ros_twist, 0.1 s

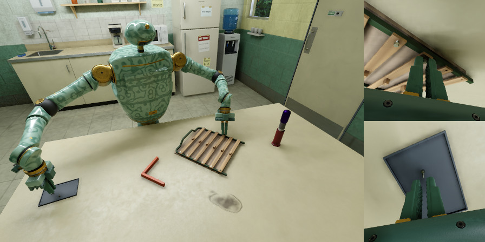R 445 -601 38, -1 0 -100, -95 32 1, 9. L 536 305 37, 41 -28 -87, 56 83 0, 6. Base. Camera 1150 -319 692, -73 40 -55, 50 87 -3

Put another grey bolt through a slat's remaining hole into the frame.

right_twist: {linear: {x: 0.000, y: 0.000, z: 0.000}, angular: {x: 0.00, y: 0.00, z: 0.00}}
right_gripper: {position: 0.009}
left_twist: {linear: {x: 0.002, y: -0.001, z: -0.007}, angular: {x: 0.00, y: 0.00, z: 0.00}}
left_gripper: {position: 0.005}
cmd_vel: {linear: {x: 0.000, y: 0.000}, angular: {z: 0.00}}
